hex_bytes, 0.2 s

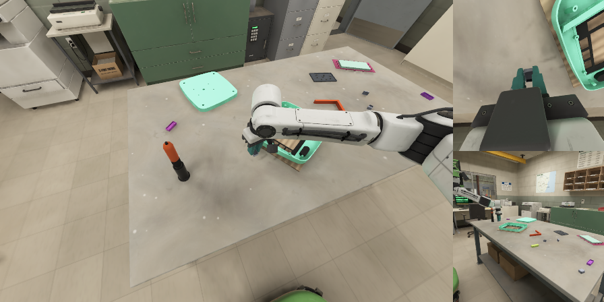R 106 490 337, 0 100 2, 88 -1 47, 18. Base. Head -20 56. Camera 1334, 0 83 56, 100 0 0

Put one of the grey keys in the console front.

7A79E17C07D283B6EAE7D800800800800800
